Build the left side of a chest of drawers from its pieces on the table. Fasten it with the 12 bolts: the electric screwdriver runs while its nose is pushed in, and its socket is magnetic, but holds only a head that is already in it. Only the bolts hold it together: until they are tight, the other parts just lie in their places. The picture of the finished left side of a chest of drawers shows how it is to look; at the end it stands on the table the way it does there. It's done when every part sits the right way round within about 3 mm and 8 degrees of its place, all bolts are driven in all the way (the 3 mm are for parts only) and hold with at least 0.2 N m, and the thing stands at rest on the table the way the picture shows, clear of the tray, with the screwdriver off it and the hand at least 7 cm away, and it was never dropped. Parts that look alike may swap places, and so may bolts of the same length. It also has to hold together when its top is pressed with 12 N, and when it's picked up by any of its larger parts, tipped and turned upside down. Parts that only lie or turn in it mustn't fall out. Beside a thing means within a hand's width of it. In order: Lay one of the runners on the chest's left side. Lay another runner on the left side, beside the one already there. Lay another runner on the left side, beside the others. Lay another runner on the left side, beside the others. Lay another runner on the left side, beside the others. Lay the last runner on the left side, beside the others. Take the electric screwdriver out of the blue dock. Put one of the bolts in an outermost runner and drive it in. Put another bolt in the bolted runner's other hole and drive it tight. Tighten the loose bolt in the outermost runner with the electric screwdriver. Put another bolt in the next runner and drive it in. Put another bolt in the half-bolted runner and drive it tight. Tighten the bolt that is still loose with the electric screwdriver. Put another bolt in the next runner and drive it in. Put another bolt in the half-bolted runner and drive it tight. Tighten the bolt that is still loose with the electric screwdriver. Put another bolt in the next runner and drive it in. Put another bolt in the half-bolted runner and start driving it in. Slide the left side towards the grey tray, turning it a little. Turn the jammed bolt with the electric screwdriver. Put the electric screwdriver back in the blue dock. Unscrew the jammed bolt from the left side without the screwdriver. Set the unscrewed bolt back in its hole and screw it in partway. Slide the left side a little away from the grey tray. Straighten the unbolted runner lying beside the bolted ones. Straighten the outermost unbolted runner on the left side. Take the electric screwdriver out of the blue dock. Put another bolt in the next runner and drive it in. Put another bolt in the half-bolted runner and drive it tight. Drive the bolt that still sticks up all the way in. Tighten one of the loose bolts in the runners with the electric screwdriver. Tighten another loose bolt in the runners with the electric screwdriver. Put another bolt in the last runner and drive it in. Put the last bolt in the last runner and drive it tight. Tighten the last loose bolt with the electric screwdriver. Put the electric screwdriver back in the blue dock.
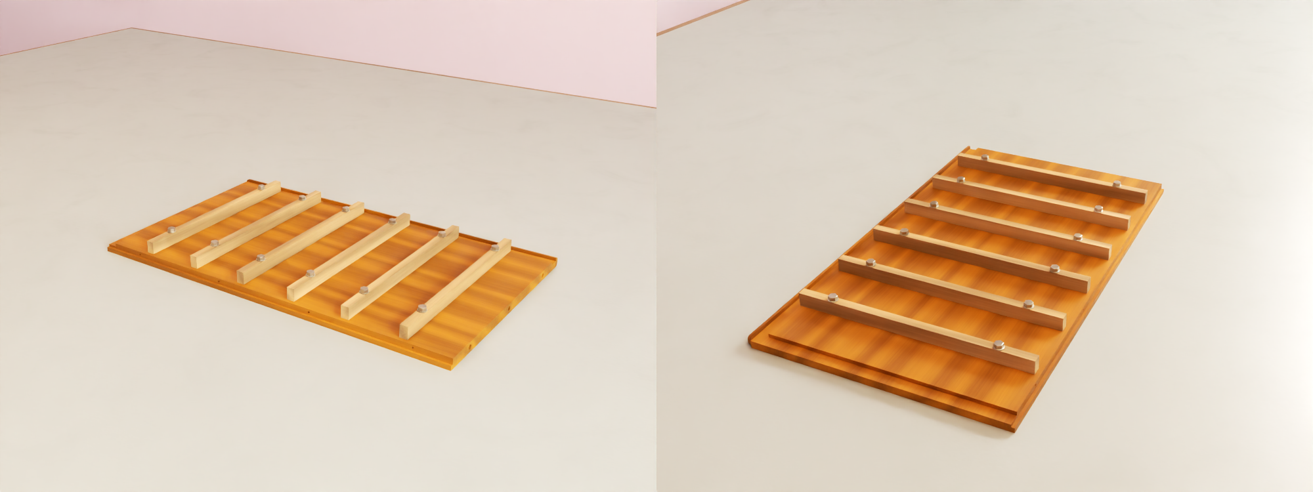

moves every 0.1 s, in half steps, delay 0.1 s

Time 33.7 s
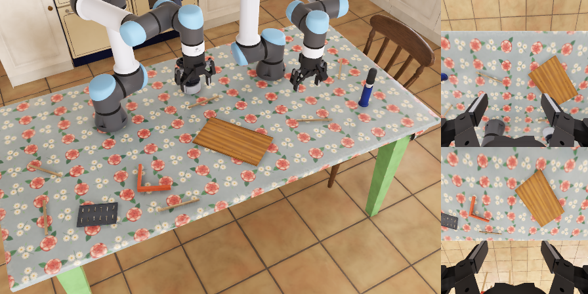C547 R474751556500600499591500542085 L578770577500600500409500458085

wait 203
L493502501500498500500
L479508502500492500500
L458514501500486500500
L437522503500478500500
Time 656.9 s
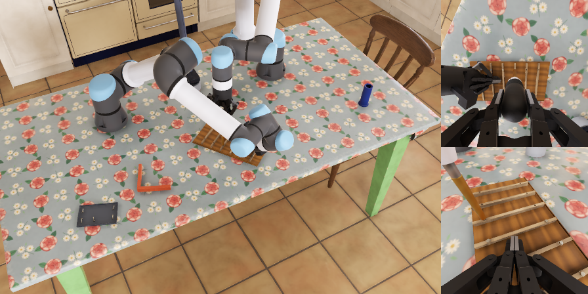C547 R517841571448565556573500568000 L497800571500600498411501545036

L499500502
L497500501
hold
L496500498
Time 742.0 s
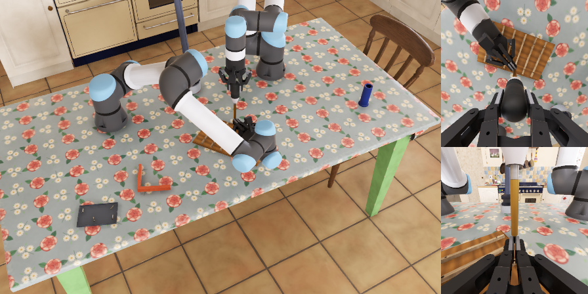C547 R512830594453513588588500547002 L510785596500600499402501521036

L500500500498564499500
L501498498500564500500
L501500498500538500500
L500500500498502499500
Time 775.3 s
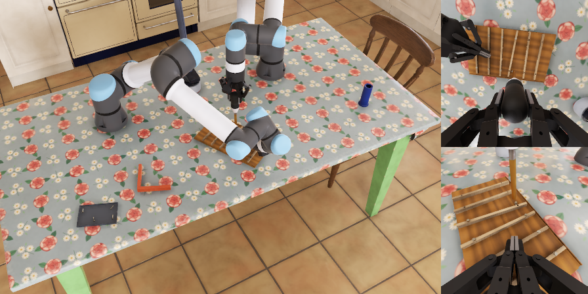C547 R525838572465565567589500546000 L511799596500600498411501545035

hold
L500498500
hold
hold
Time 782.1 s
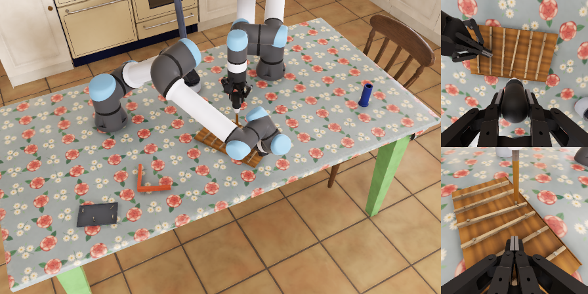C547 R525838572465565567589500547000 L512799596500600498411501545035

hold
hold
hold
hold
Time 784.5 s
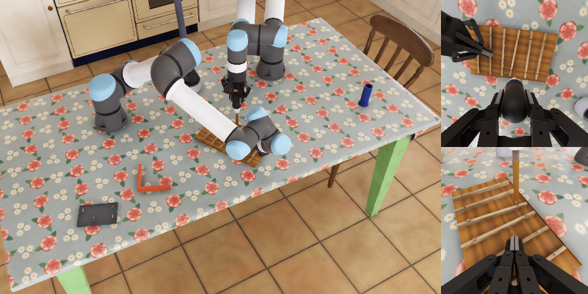C547 R525838572465565567589500547000 L512799596500600498411501545035

hold
hold
hold
hold
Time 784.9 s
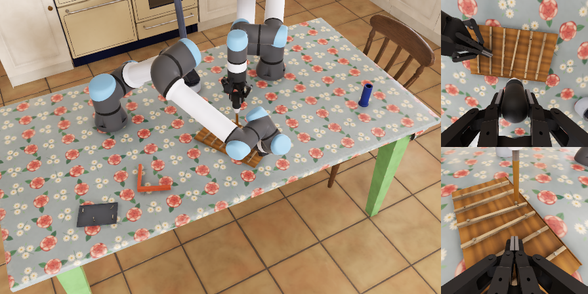C547 R525838572465565567589500547000 L512799596500600498411501545035

hold
hold
hold
hold
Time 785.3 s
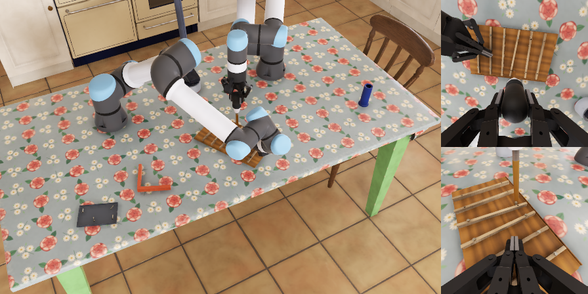C547 R525838572465565567589500547000 L512799596500600498411501545035

hold
hold
hold
hold
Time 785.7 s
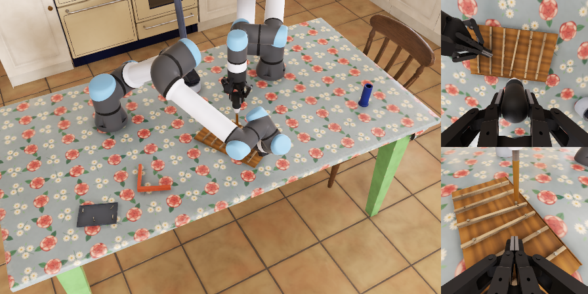C547 R525838572465565567589500547000 L512799596500600498411501545035

hold
hold
hold
hold
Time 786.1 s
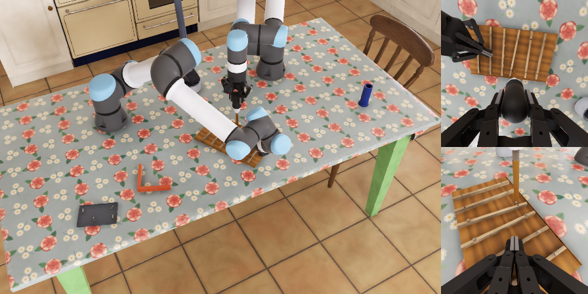C547 R525838572465565567589500547000 L512799596500600498411501545035

hold
hold
hold
hold
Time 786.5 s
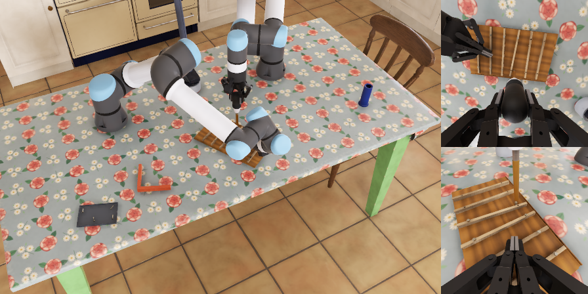C547 R525838572465565567589500547000 L512799596500600498411501545035

hold
hold
hold
hold
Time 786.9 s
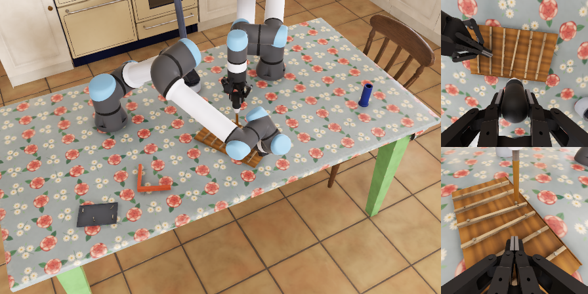C547 R525838572465565567589500547000 L512799596500600498411501545035

hold
hold
hold
hold
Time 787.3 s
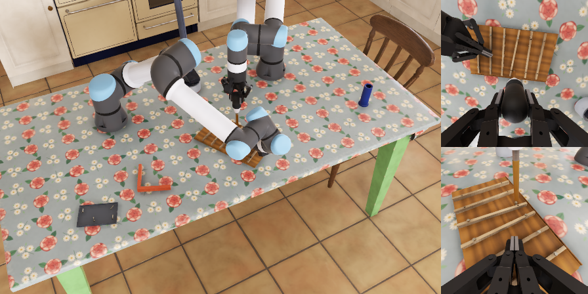C547 R525838572465565567589500547000 L512799596500600498411501545035

hold
hold
hold
hold
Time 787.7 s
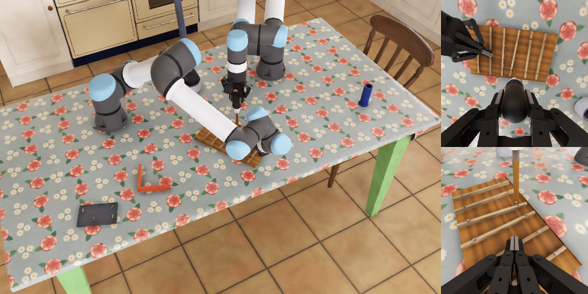C547 R525838572465565567589500547000 L512799596500600498411501545035

hold
hold
hold
hold
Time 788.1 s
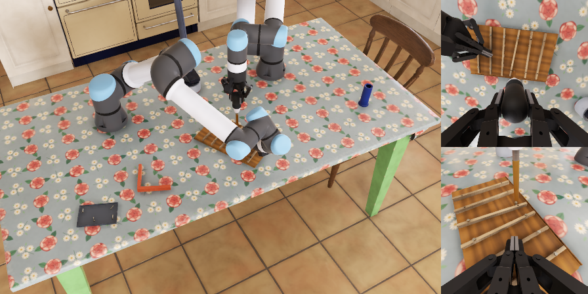C547 R525838572465565567589500547000 L512799596500600498411501545035

hold
hold
hold
hold
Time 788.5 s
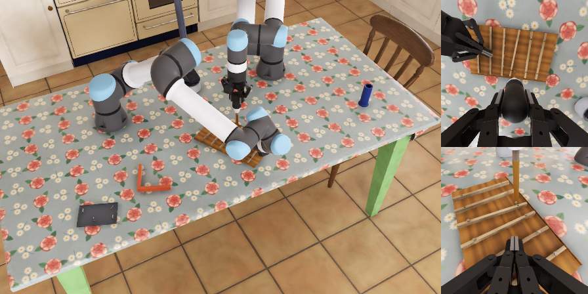C547 R525838572465565567589500547000 L512799596500600498411501545035

hold
hold
hold
hold
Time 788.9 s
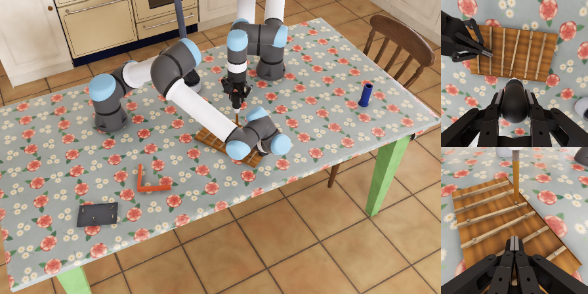C547 R525838572465565567589500547000 L512799596500600498411501545035

hold
hold
hold
hold
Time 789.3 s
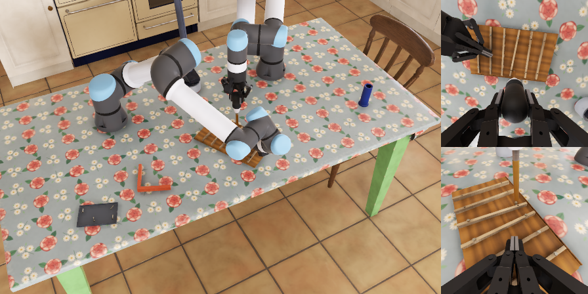C547 R525838572465565567589500547000 L512799596500600498411501545035

hold
hold
hold
hold
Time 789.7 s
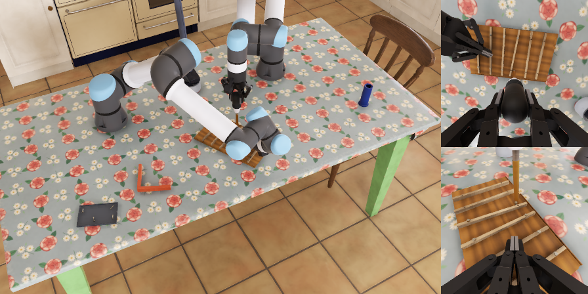C547 R525838572465565567589500547000 L512799596500600498411501545035

hold
hold
hold
hold
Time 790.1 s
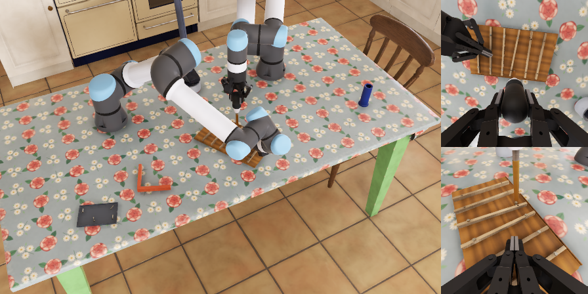C547 R525838572465565567589500547000 L512799596500600498411501545035

hold
hold
hold
hold
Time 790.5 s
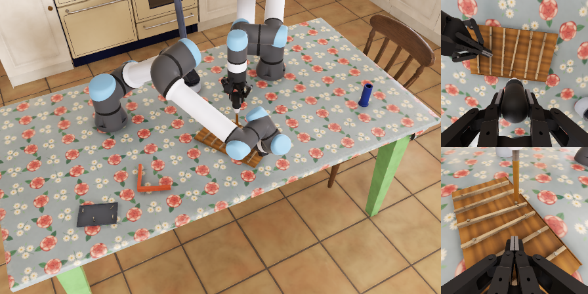C547 R525838572465565567589500547000 L512799596500600498411501545035

hold
hold
L500496500
L500490500
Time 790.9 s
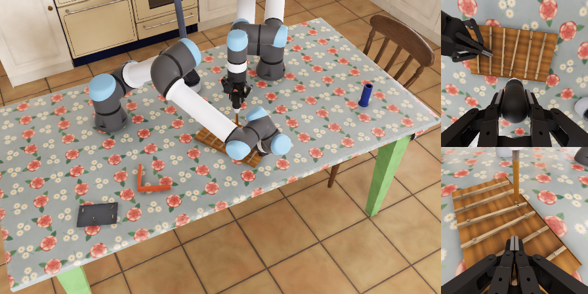C547 R525838572465565567589500547000 L512799596500600498411501545035

L500478500
L500462500
L504446500
L522430505
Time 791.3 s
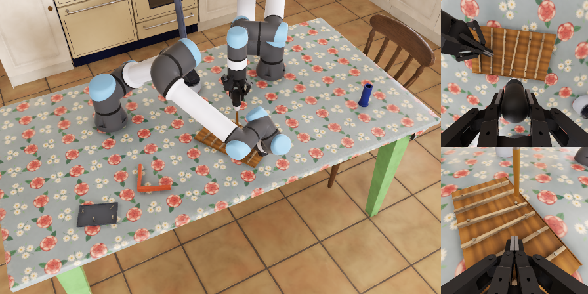C547 R525838572465565567589500547000 L512795596500600498411501545035

R496508505500500500514 L545424513
R496494505 L572444521
R501474498499500502504 L591468527
R514448478 L603480530
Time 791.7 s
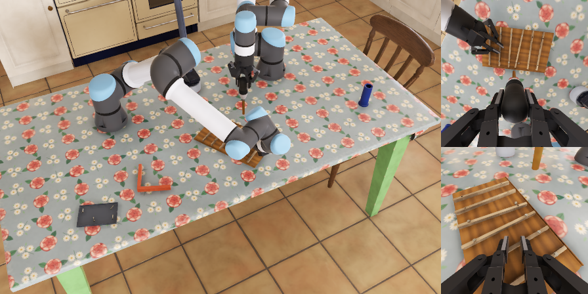C547 R525838572465565567589500546019 L521781599500600498411501546035

R515440472496496498500 L604480531
R497454503488490493511 L604482531
R480472541476482485500 L603480530
R472488558463474475500 L603482528
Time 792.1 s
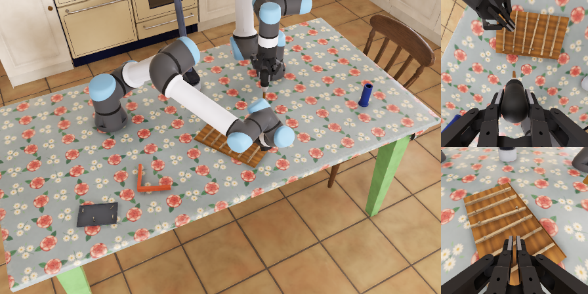C547 R526827569464569563587500549005 L544777605499600498411501546035

R470500559455468467500 L605482529
R471504557453466462500 L603482530
R471504557455466458500 L600482531
R472506560458468457500 L593482528
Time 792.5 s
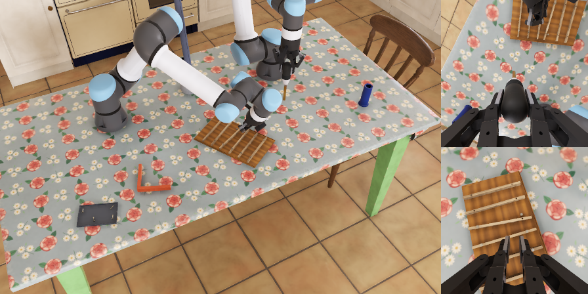C547 R520827582472590532574499567016 L566773612500600498411501546035

R472512558463470460500 L579484524
R475518552473476466500 L558490517
R479524543483484475500 L537496510
R487528525 L518498504
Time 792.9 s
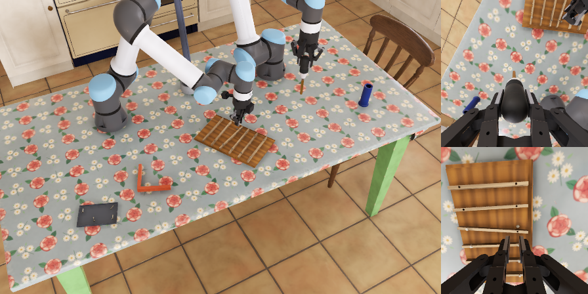C547 R514829594495600503558500582016 L583770617500600498411501546035

R494524508497498497500
hold
R500502500
hold
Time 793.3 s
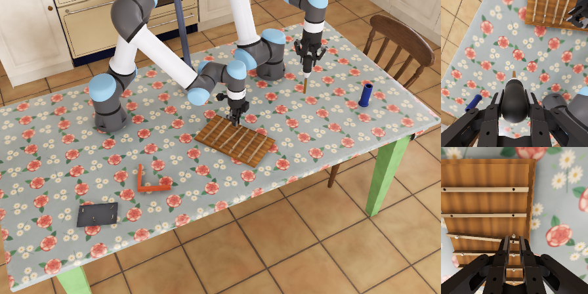C547 R512834597501600499555500584016 L585770617501600498411501546035

hold
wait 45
R500504500
R498508499
R498512499
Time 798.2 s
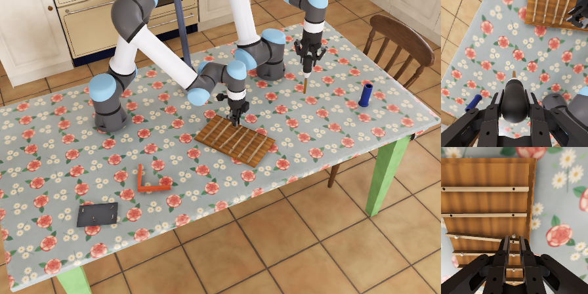C547 R512834597501600499555500584016 L585770617501600498411501545035

R497512501
R497512501
R498510499
R498512499
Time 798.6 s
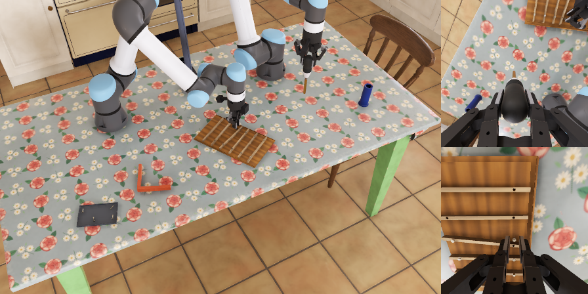C547 R512837597501600499555500584016 L585770617501600498411501545035

R500512500
R500512500
R500510500
R501508498
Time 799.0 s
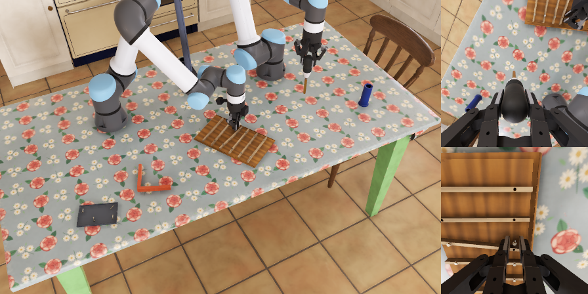C547 R512840597501600499555500584016 L585770617501600498411501545035

R503504497
R506500496
R506498496
R505500498
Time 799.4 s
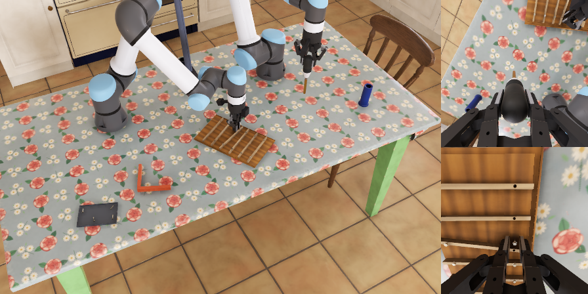C547 R512840596501600499555500584016 L585770617501600498411501545035

R505500498
R505500498
R504500495
R504500495
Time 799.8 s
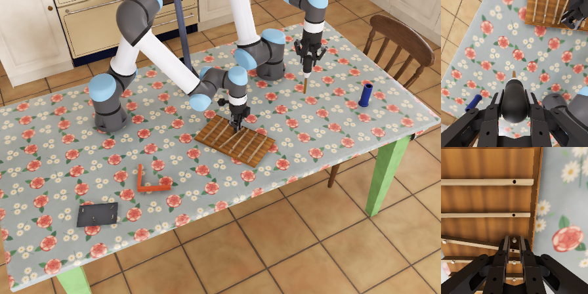C547 R514840596501600499555500584016 L585770617501600498411501545035

R506498496
R505500498
R505500498
R503500497
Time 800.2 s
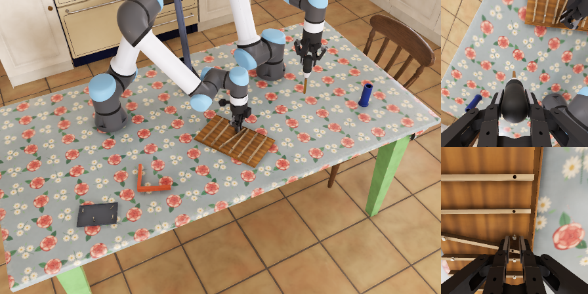C547 R515840595501600499555500584016 L585770617501600498411501545035

hold
R497502501
R497502503
R496500505
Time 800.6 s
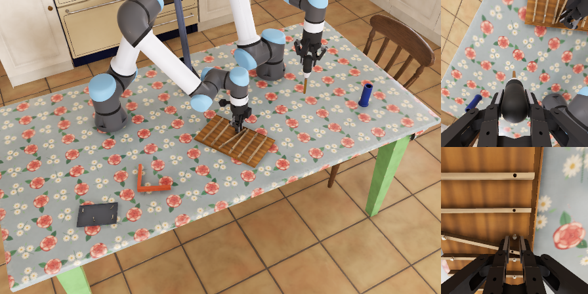C547 R515840595501600499555500584016 L585770617501600498411501545035

R494498504
R494498504
R494500504
hold
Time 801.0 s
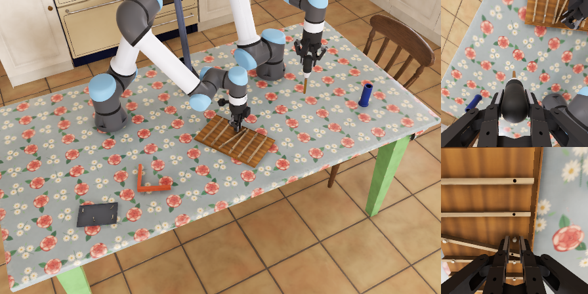C547 R513840596501600499555500584016 L585770617501600498411501545035

R499500502
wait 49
R498500499
hold
hold
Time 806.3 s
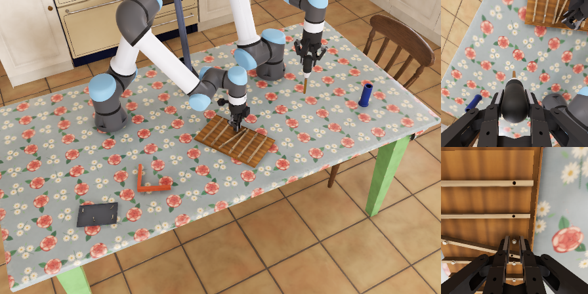C547 R513840596501600499555500584016 L585770617501600498411501545035

hold
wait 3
R500500500500500500493
hold
hold
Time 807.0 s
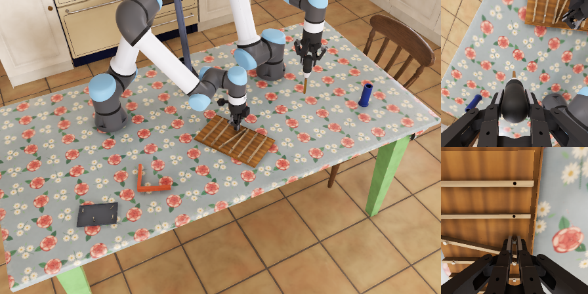C547 R513840596501600499555500584008 L585770617501600498411501545035

hold
hold
hold
R500500500500500500503
R500500500500500500503
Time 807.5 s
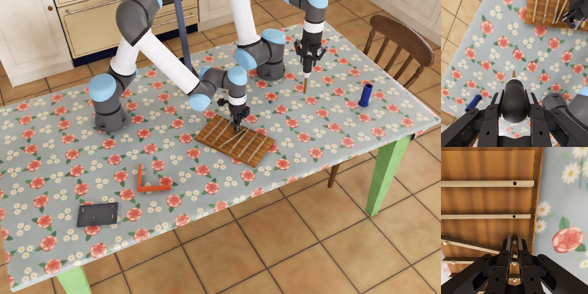C547 R513840596501600499555500584008 L585770617501600498411501545035

R500500500500500500494
hold
hold
hold
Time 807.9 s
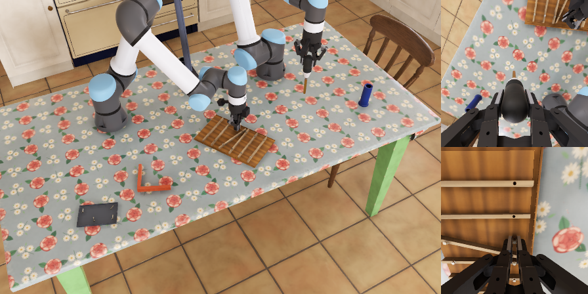C547 R513840596501600499555500584006 L585770617501600498411501545035

R500500500500500500497
R500500500500500500505
R500500500500496500500
R500500500500490500500
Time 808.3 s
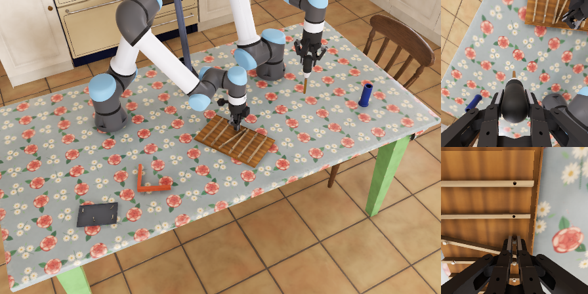C547 R513840596501600499555500584006 L585770617501600498411501545035

R500500500500482500500
R500500500500476500500
R500500500500472500500
R500498500500470500500
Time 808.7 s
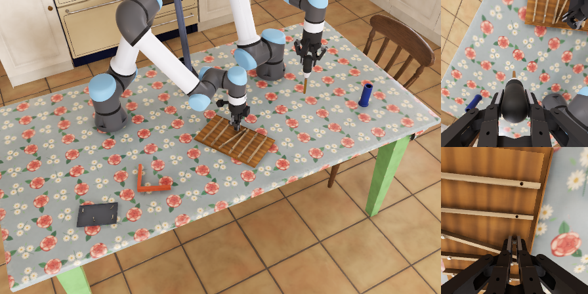C547 R513840596501600500544500590006 L585770617501600498411501545035

R500498500500468500500
R500498500500468500500
R500500500500470500500
R500500500500470500500
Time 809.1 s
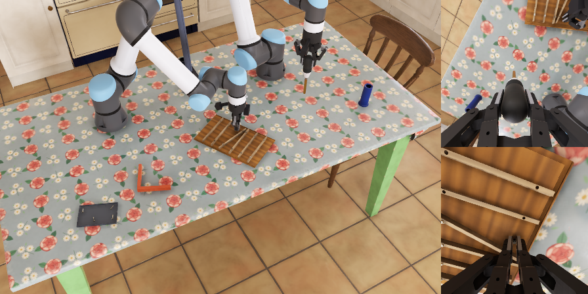C547 R513840596501600500522500598006 L585770617501600498411501545035

R501498498500478500500
R500498500500490500500
hold
hold
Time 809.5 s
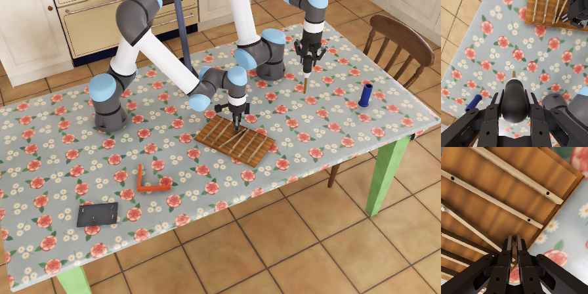C547 R513840596501600500506500600006 L585770617501600498411501545035

hold
hold
hold
hold
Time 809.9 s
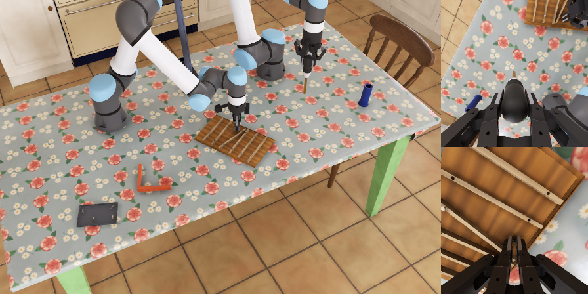C547 R513840596501600500506500600006 L585770617501600498411501545035

hold
hold
hold
hold
